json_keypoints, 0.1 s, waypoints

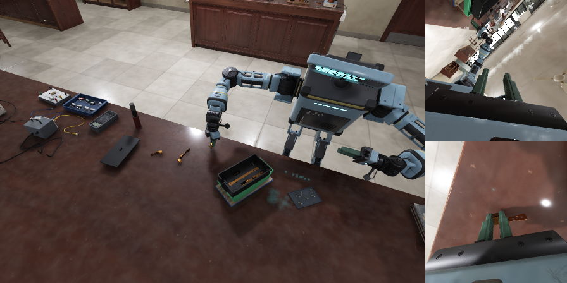R 409 -569 36, 0 1 -100, 72 70 0, 14. L 432 74 282, 0 -100 5, 55 4 84, 34. Base. Camera 1272 -223 1009, -65 -26 -72, -39 92 1
{"right": {"points": [409.0, -570.1, 155.5, 396.9, -581.1, 35.5, 421.2, -557.6, 35.6]}, "left": {"points": [431.6, 194.1, 276.1, 446.4, 75.4, 304.6, 417.1, 73.1, 259.8]}, "base": [0.0, 0.0, 0.000]}

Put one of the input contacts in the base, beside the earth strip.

{"right": {"points": [411.3, -558.7, 204.0, 399.8, -568.4, 84.0, 421.4, -547.4, 84.0]}, "left": {"points": [436.9, 198.2, 286.6, 454.5, 77.7, 304.1, 420.0, 78.7, 263.1]}}
